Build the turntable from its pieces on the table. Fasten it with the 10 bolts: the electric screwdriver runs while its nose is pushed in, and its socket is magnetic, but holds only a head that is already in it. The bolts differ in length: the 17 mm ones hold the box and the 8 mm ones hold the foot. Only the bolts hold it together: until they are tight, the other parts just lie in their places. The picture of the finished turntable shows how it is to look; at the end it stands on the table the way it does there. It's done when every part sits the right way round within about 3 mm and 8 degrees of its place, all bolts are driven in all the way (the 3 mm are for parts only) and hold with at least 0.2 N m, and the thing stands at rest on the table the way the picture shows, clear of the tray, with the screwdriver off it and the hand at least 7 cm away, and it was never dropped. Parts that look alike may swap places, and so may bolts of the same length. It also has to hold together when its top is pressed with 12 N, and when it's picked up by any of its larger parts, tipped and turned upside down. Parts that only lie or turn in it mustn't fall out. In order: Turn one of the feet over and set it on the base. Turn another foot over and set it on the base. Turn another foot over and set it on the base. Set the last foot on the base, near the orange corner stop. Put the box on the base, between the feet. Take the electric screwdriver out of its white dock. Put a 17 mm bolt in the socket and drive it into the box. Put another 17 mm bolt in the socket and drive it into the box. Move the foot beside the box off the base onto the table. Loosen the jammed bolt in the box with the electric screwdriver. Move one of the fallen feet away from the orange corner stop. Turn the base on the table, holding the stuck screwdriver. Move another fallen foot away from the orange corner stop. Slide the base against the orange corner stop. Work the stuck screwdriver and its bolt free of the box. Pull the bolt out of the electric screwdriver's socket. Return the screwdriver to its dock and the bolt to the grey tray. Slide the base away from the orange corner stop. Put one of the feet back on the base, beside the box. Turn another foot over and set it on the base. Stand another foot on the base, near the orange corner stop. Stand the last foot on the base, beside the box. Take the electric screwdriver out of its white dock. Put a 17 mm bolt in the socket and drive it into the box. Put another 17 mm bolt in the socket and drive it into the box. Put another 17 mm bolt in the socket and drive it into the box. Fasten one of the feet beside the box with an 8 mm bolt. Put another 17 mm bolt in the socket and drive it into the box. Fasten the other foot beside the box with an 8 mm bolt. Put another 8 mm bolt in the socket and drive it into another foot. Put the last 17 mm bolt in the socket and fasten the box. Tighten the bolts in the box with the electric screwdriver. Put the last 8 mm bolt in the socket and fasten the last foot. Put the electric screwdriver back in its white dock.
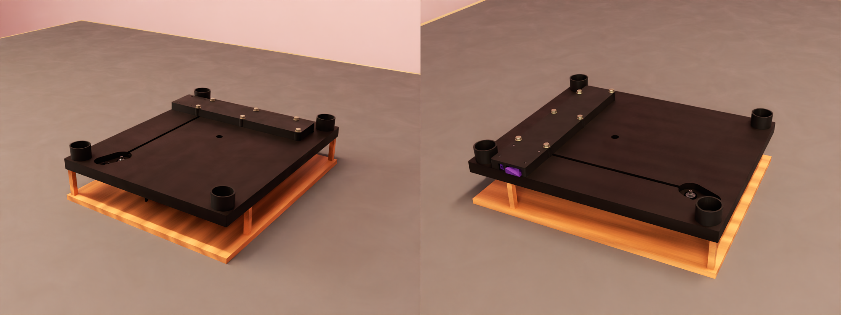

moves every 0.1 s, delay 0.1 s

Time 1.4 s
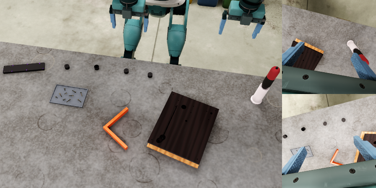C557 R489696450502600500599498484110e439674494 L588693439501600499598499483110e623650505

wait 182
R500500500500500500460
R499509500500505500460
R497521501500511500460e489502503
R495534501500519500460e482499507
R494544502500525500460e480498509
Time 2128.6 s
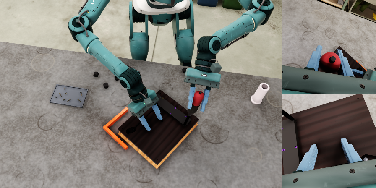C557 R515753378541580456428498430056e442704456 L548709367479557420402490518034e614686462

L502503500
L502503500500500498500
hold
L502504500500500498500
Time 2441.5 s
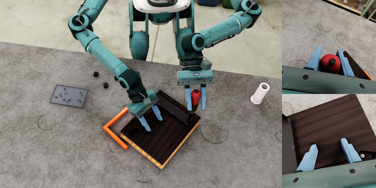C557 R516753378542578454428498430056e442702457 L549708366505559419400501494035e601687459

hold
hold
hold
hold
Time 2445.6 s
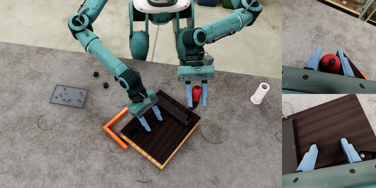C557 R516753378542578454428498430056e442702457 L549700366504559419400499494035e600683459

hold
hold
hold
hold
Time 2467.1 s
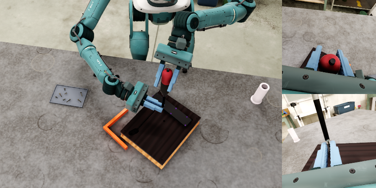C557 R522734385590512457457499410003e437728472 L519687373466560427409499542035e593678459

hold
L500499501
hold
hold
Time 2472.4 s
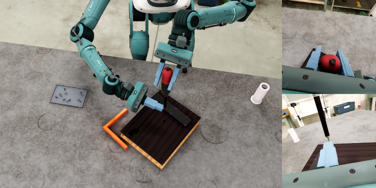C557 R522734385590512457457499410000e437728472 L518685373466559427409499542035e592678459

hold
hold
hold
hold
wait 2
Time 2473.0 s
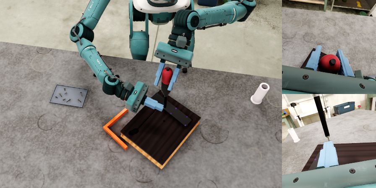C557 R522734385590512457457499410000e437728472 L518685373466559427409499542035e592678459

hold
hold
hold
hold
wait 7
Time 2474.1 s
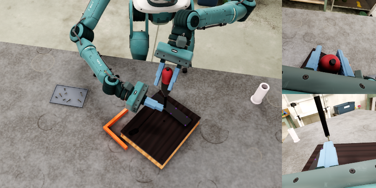C557 R522734385590512457457499410000e437728472 L518685373466559427409499542035e592678459

hold
hold
hold
hold
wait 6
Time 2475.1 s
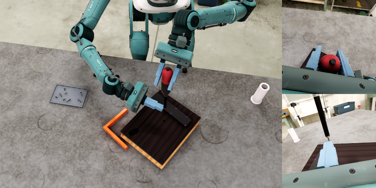C557 R522734385590512457457499410000e437728472 L518686373466559427409499542035e592678459

hold
hold
hold
hold
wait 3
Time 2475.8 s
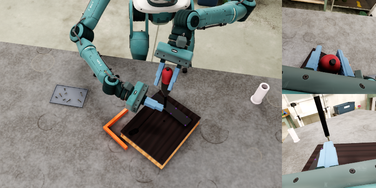C557 R522734385590512457457499410000e437728472 L518686373466559427409499542035e592678459

hold
hold
hold
hold
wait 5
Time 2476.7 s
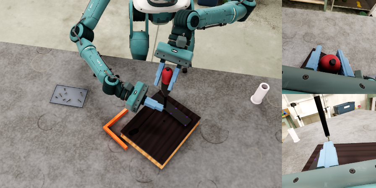C557 R522734385590512457457499410000e437728472 L518686373466559427409499542035e592678459

hold
hold
hold
hold
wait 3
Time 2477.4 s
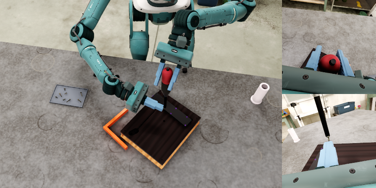C557 R522734385590512457457499410000e437728472 L518686373466559427409499542035e592678459

hold
hold
hold
hold
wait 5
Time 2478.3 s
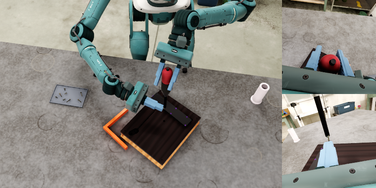C557 R522734385590512457457499410000e437728472 L518686373466559427409499542035e592678459

hold
hold
hold
hold
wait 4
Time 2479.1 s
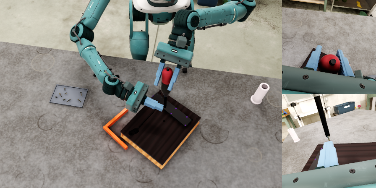C557 R522734385590512457457499410000e437728472 L518685373466559427409499542035e593678459

hold
hold
hold
hold
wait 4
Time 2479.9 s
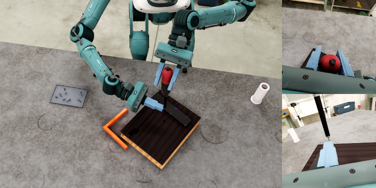C557 R522734385590512457457499410000e437728472 L518685373466559427409499542035e592678459

hold
hold
hold
hold
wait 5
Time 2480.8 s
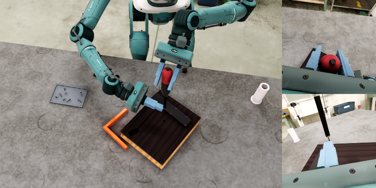C557 R522734385590512457457499410000e437728472 L518685373466559427409499542035e592678459

hold
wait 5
R500500500500500500515
hold
hold
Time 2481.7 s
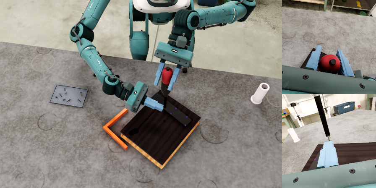C557 R522734385590512457457499410003e437728472 L518685373466559427409499542035e592678459

hold
hold
hold
hold
R502499499
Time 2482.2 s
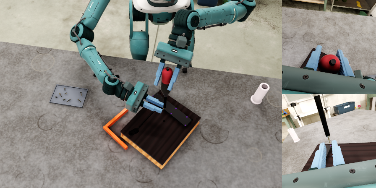C557 R522734385590512457457499410015e437728472 L518685373466559427409499542035e592678459

R505498497
R506497496
R506497497
R504498498
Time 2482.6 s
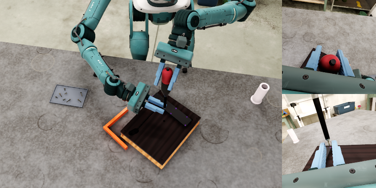C557 R524734384590512457457499410015e439728471 L518685373466559427409499542035e592678459

hold
hold
R500499501500500500485
hold
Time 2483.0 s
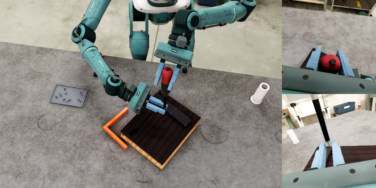C557 R525733383590512457457499410012e439727470 L518685373466559427409499542035e592678459

hold
R500500500
L499499500
hold
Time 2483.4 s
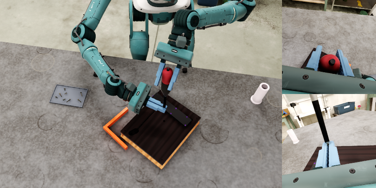C557 R524733383590512457457499410003e439727470 L519686373467559427409500542034e592677459

hold
hold
hold
hold
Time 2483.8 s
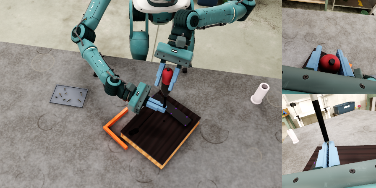C557 R524733383589512457457499410003e439727470 L519686373467560427409502542034e592677459

hold
hold
hold
hold
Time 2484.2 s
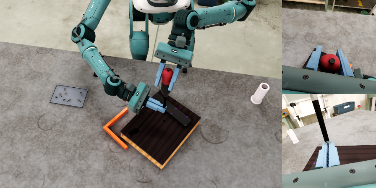C557 R524733383589512457457499410003e439727470 L519686373467559427409502542034e592677459

hold
hold
hold
hold
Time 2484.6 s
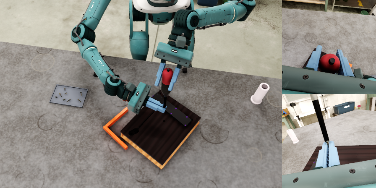C557 R524733383589512457457499410002e439727470 L519686373467559426409502542034e592677459

hold
hold
hold
hold
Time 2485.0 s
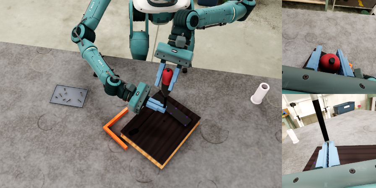C557 R524733383589512457457499410003e439727470 L519686373467559426409502542034e592677459

hold
hold
hold
hold
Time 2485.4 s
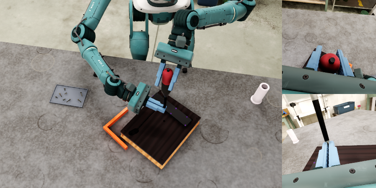C557 R524733383589512457457499410003e439727470 L519686373468559426409502542034e592677459

hold
hold
hold
hold
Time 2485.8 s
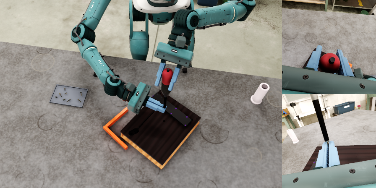C557 R524733383589512457457499410003e439727471 L519686373467559426409502542033e592677459

hold
hold
hold
hold
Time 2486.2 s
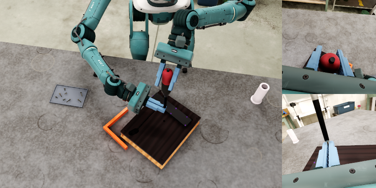C557 R524733383589512457457499410002e439727471 L519685373468559426409502542034e592677459

hold
hold
hold
hold
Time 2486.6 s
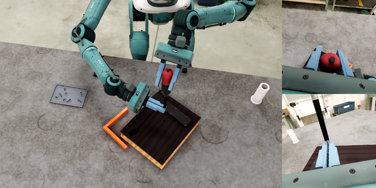C557 R524733383589512457457499410003e439727471 L519685373468559426409503542034e592677459

hold
hold
hold
hold
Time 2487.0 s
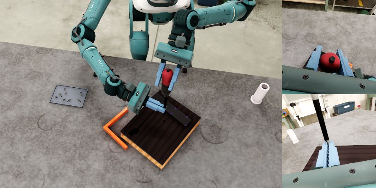C557 R524733383590512457457499410002e439727470 L519685373468559426409503542034e592677459

hold
hold
hold
hold
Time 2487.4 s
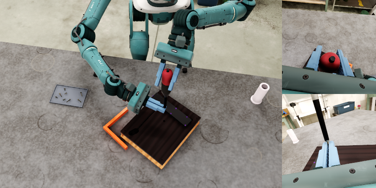C557 R524733383589512457457499410003e439727471 L519685373468559426409503542034e592677459

hold
hold
hold
hold
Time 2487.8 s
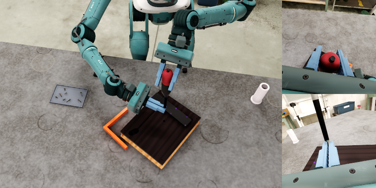C557 R524733383589512457457499410002e439727471 L519685373468559426409502542034e592677459

hold
hold
hold
hold
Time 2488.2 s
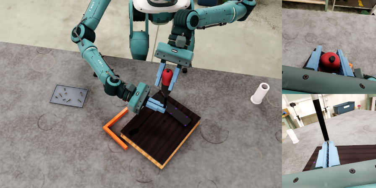C557 R524733383589512457457499410003e439727471 L519685373468559426409502542034e592677459

hold
L497497501
L497495501
L497493502
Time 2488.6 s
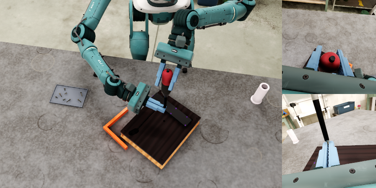C557 R524733383589512457457500410002e439727470 L519685373467559426409502542034e592677459

L497492502
L497490502
L498490501
L498491501
